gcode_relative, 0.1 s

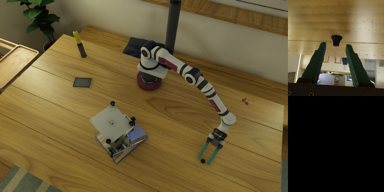R 379 480 27, 77 -15 -62, 18 98 0, 42. Camera 768 315 1054, -51 -23 -83, -41 91 -1

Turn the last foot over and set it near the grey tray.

G4 P0
